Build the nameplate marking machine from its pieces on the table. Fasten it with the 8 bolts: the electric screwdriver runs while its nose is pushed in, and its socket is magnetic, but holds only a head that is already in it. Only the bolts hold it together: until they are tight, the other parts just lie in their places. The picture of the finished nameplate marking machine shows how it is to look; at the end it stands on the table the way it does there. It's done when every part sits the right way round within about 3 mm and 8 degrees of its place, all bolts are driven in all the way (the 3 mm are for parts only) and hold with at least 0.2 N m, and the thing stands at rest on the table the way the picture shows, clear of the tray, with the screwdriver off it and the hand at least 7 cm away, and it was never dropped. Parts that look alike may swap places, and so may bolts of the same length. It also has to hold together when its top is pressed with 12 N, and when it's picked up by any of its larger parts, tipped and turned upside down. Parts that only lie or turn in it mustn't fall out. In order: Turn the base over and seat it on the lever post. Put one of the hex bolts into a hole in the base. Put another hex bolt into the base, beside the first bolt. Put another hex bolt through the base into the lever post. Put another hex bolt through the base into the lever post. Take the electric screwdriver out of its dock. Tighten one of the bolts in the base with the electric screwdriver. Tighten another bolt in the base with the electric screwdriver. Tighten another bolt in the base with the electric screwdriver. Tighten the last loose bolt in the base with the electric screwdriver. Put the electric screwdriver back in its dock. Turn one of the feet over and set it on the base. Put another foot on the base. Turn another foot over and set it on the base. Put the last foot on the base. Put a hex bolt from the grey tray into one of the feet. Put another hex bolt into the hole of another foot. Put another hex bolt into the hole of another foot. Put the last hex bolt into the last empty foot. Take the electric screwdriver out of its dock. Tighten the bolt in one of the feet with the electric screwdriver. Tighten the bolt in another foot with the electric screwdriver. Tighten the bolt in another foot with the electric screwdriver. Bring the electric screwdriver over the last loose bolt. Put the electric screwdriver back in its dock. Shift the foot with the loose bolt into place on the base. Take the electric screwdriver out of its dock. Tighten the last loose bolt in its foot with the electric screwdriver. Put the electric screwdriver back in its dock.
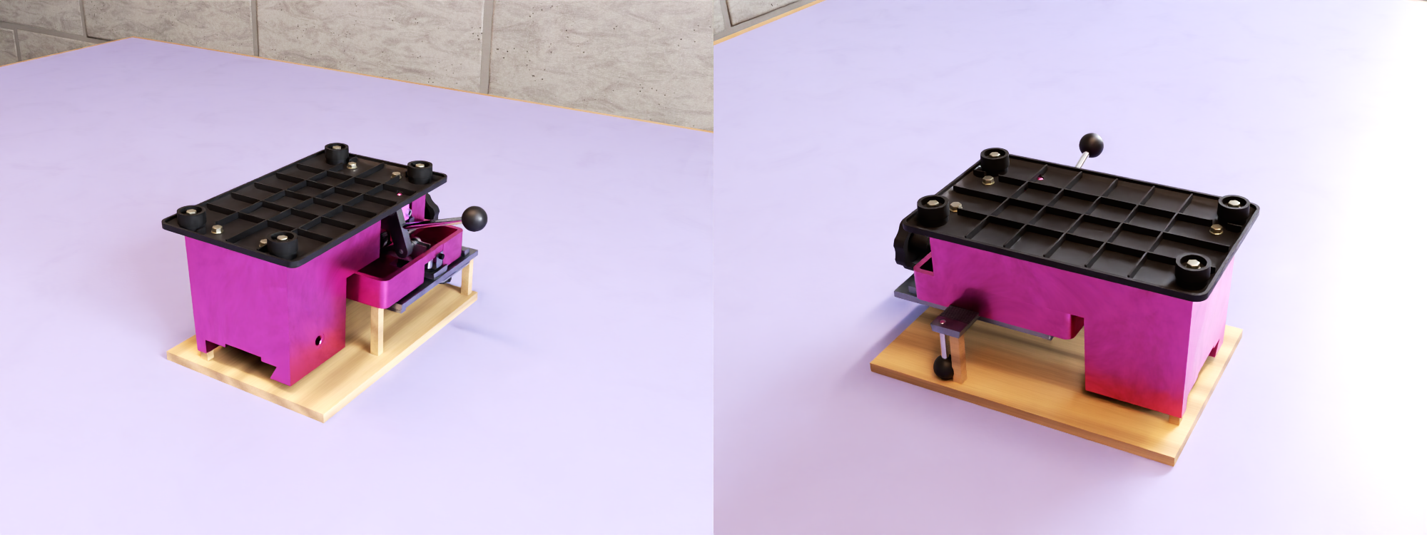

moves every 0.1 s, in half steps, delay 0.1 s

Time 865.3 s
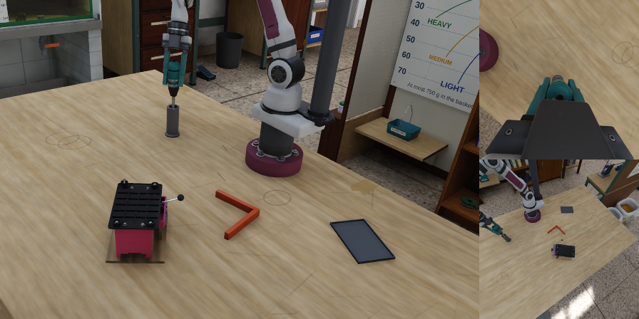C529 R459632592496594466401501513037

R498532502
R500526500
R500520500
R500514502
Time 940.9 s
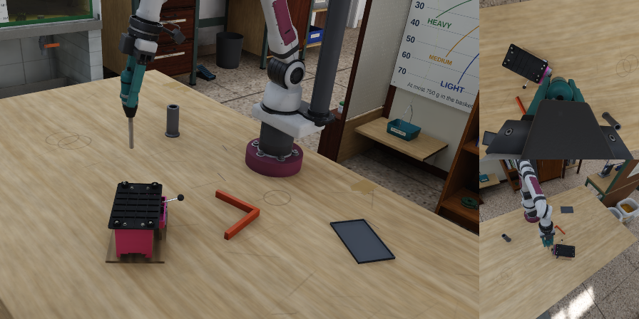C529 R444605491478597489451499587036

R495520436496498502500
R496522458
R498520476498498500500
R500516488
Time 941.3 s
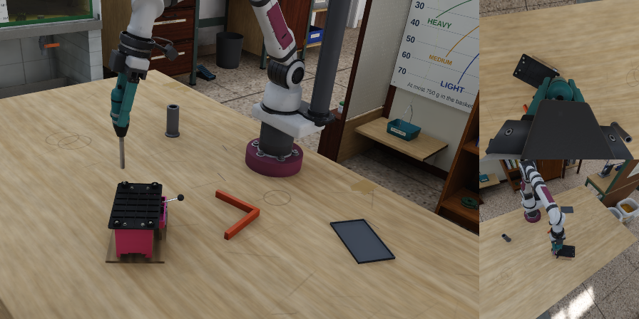C529 R443610478477597488450500587036

R500510496
R500504498
hold
R500498500
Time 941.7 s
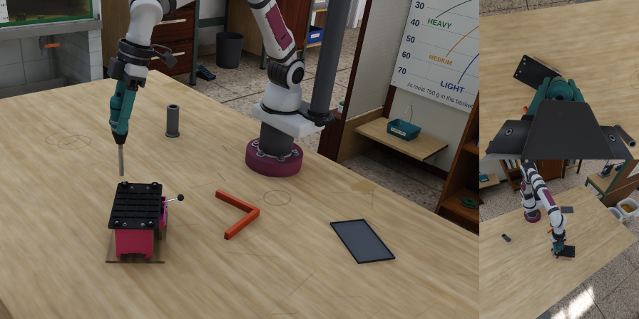C529 R442613476478597487450500586036

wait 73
R502500500
R504504502
R504508504
R504508504
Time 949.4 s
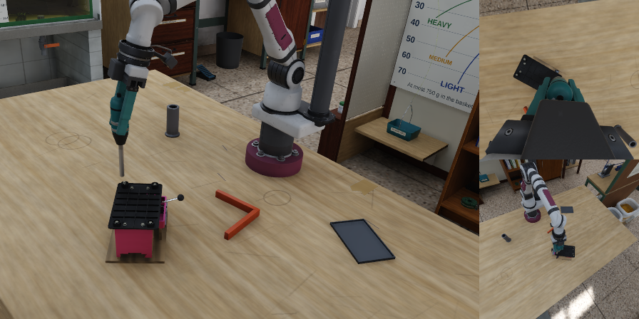C529 R443613476478597487450500586036

R504508504
R504506502
R502506502
R502504502
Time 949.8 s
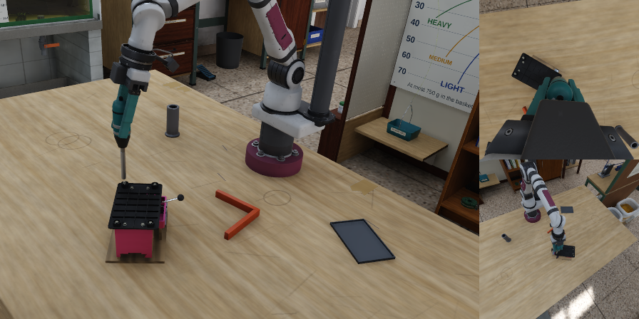C529 R443615477478597487450500586036

R502502502
R502502502
hold
hold
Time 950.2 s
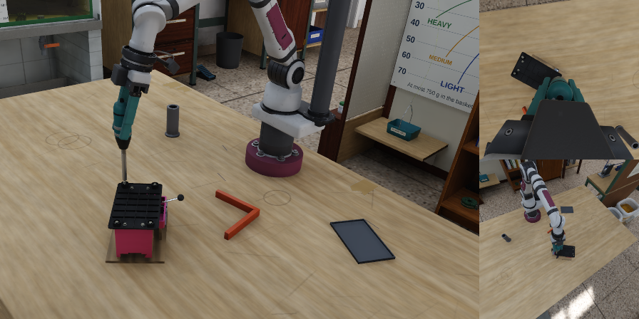C529 R444616477478597487450500586036

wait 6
R500500498
R498502498
R500502498500500502500
R500502500
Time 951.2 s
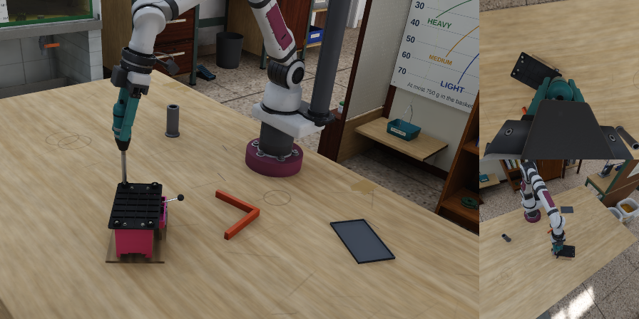C529 R444617477478597487450500586036

hold
R500500500
R500500500
hold
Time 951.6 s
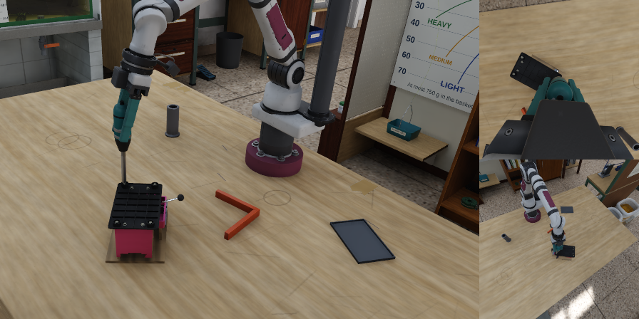C529 R444618477477596487450500586036

R502502500
hold
R502504500
hold
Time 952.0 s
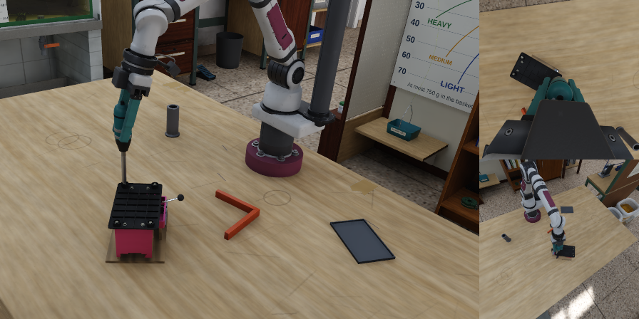C529 R444618477477596487450499586036

R502506500
hold
R502508500
R500508500
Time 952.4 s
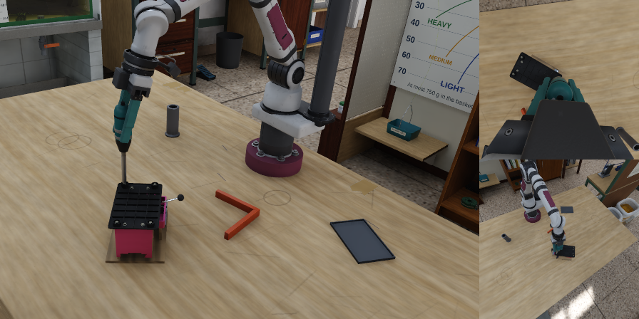C529 R444618477476596487450499586036

R500508500
R500508500
R500510500
hold
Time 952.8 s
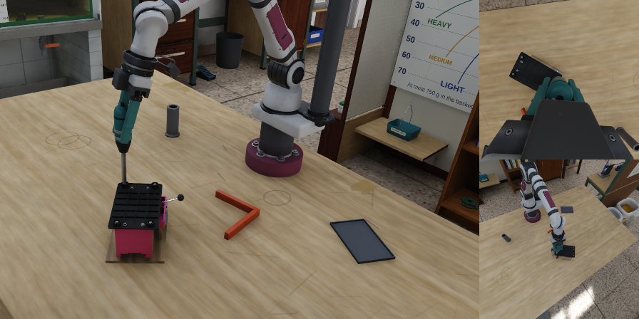C529 R444618477477596487450499586036

hold
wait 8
R502502502
R502498502
R502496500
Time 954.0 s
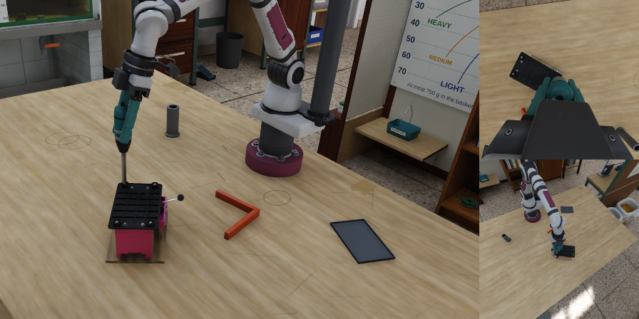C529 R444618477476596487450499586036

R502496500
R502498500
R502498500
hold
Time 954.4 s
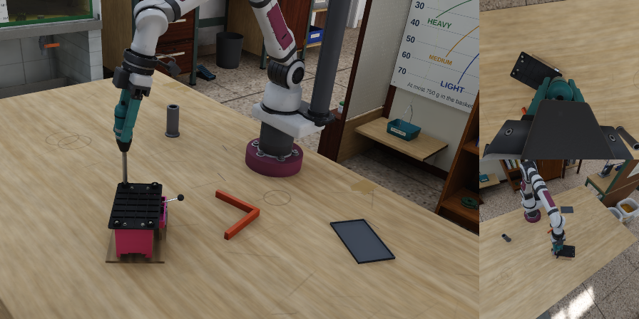C529 R444618477477596487450500586036

R500500500
hold
R500502502
R500502500
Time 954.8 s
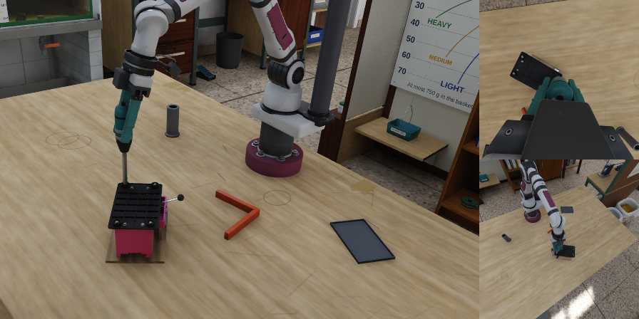C529 R444618477477596487450500586036

R500504500
R502506500
R502508500
R500508500
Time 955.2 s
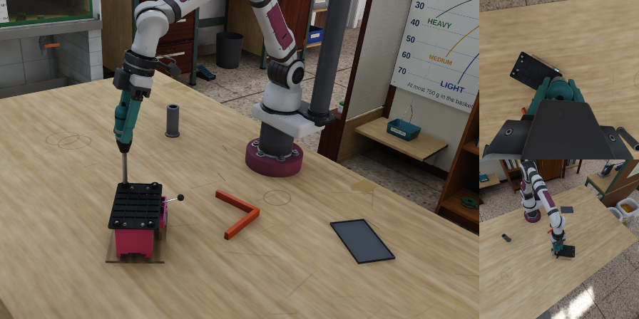C529 R444618477477596487450500586036

R500508500
R500506500500500498500
hold
hold
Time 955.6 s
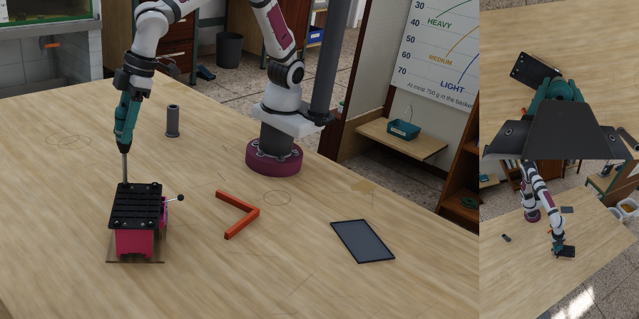C529 R444619477477596487450500586036

hold
hold
hold
hold
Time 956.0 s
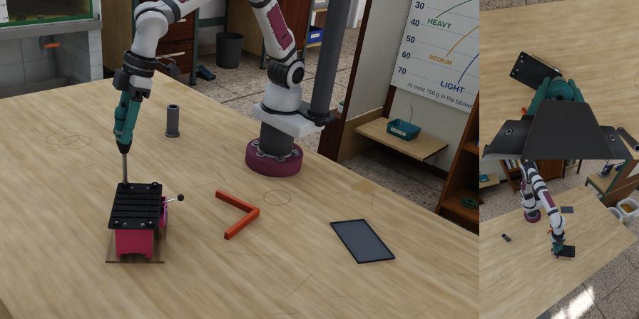C529 R444619477477596487450500586036

hold
R502506500
R500508500
R500508500
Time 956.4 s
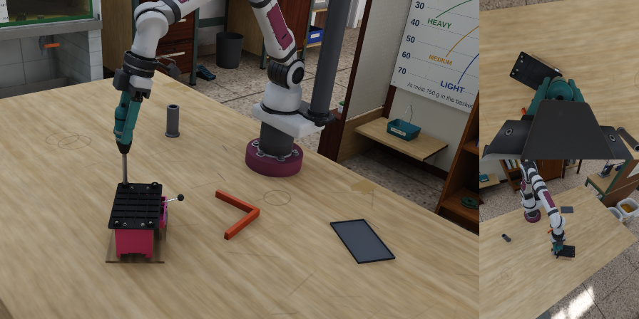C529 R444619477477596487450500586036

R500508502
hold
R500508500
hold
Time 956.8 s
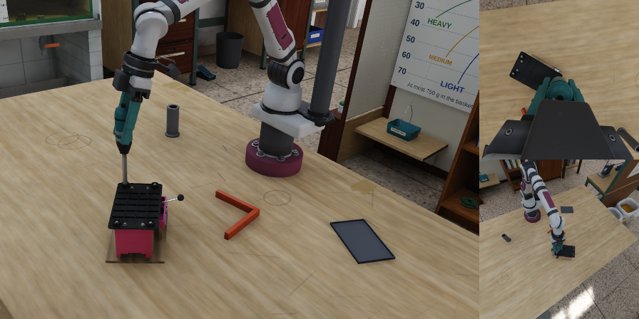C529 R444619477477596486450500586036

hold
hold
hold
hold
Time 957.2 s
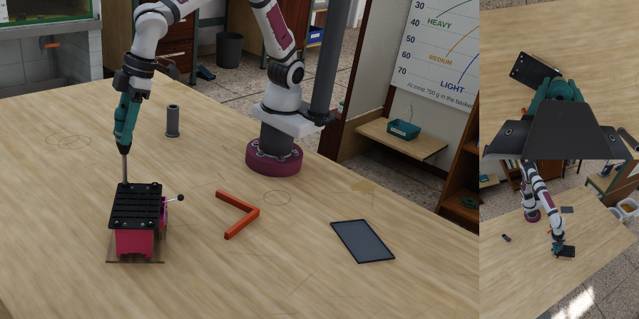C529 R444619477477596487450500586036

hold
hold
hold
hold
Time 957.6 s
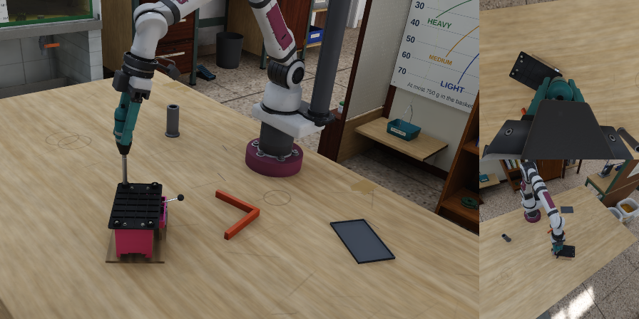C529 R444619477477596487450500586036

hold
hold
hold
hold
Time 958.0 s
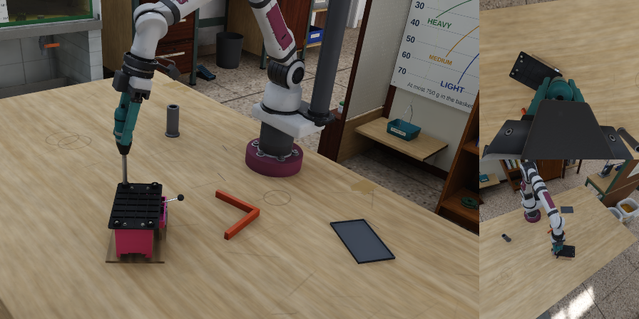C529 R444619477477596487450500586036

hold
hold
hold
hold
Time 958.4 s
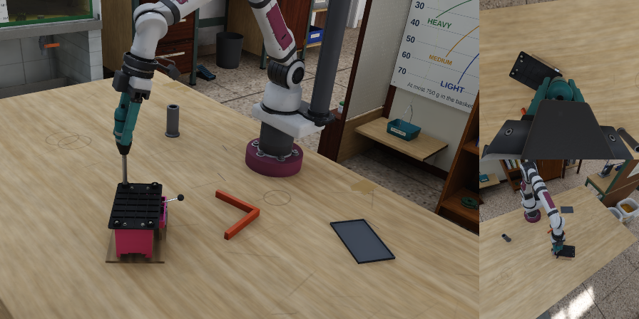C529 R444620477477596487449500586036

hold
hold
hold
R502506502
hold
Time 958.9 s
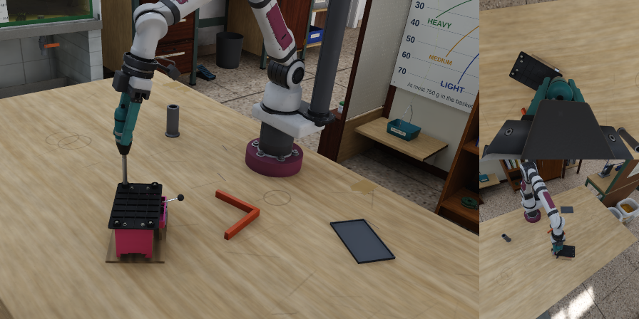C529 R444620477477596487450500586036

R500506500
hold
hold
hold
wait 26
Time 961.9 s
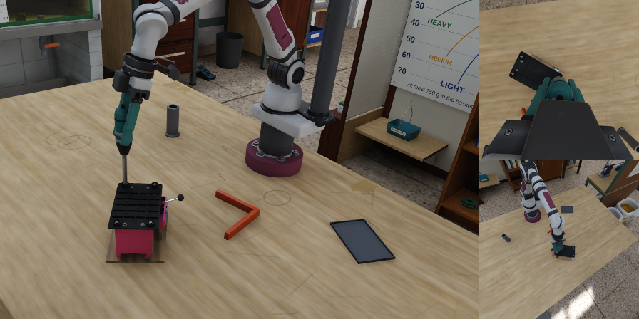C529 R444620477477596487450500586036

hold
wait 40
R500504502
R500494500
R502480504
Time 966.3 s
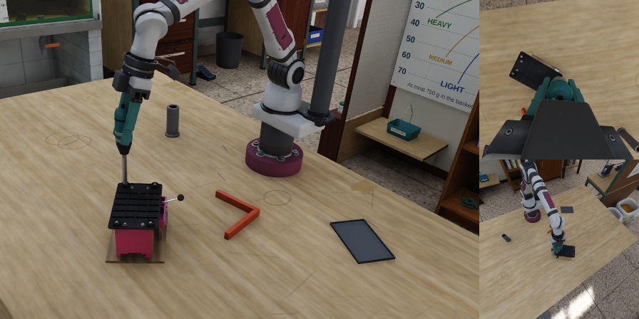C529 R444619477477596486450500586036

R504460522
R506446544
R509454572500502500500
R511466594502504500500
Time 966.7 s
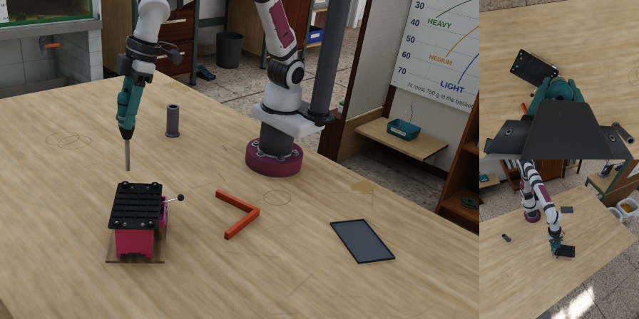C529 R445611484477596486450500586036

R511474606502506500500
R511480610
R511486610502504498500
R511488610502504498500
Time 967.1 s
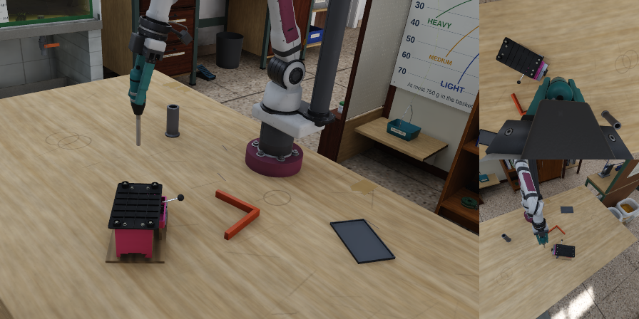C529 R448607506477596486452501588036

R511490610504504498500
R509492612504506500500
R509496610
R511498610502504500500
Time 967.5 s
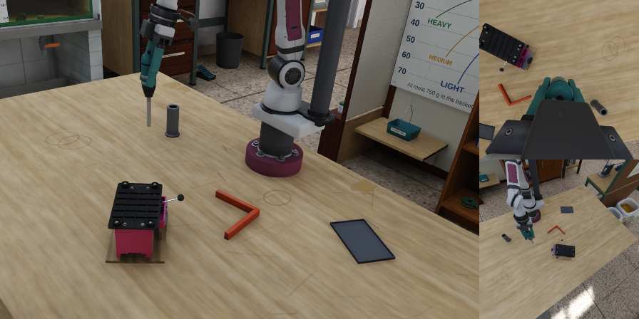C529 R450605529476596487455501589036

R511498610502504498500
R511498612504506498500
R511500610
R513502610504504500500
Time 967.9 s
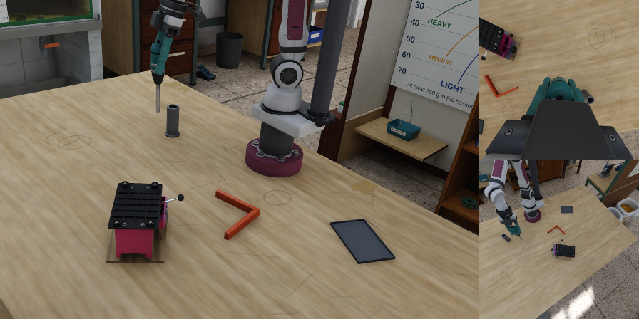C529 R452605551477596488457501590036

R513504610502504500500
R511508612502506498500
R513514610
R515518606504504500500
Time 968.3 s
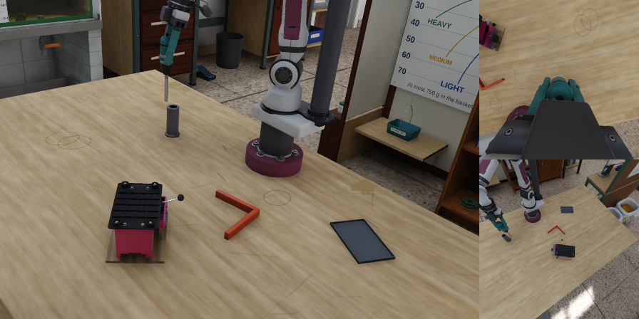C529 R455607574477597488460502592036

R513530596504504500500
R509540580
R506544548
R504544522502502500500
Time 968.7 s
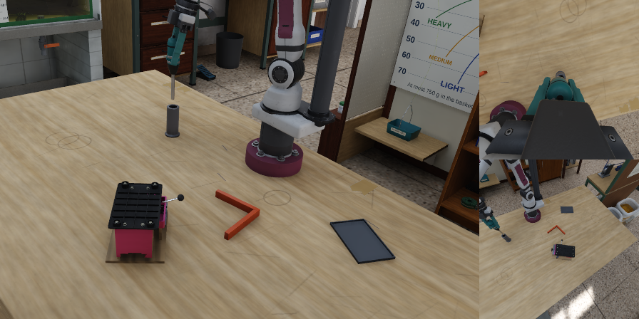C529 R458614592477597489461501592036

R502542508502502500500
R502540504
R500540500
R500542502
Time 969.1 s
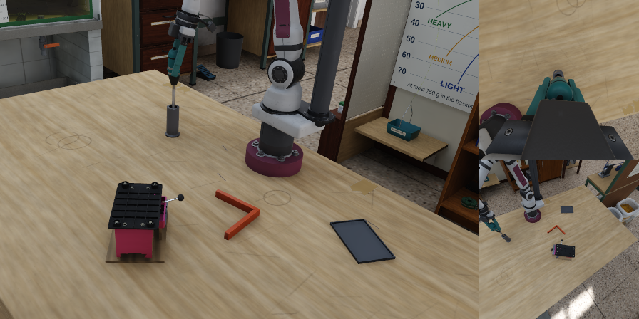C529 R458623594477597490462500593036

R500544500
R500544500
R500544500
R500540500
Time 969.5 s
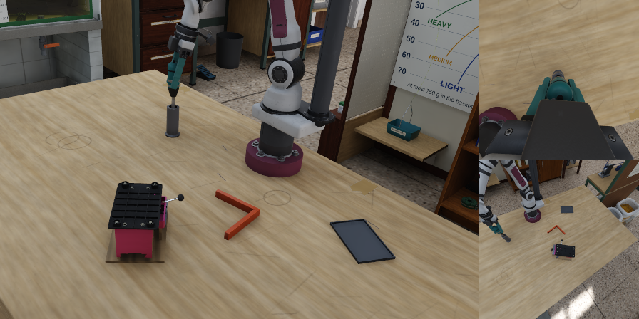C529 R458633594477597490462500593036

R500534500
R500528500
R502522500
R502514500
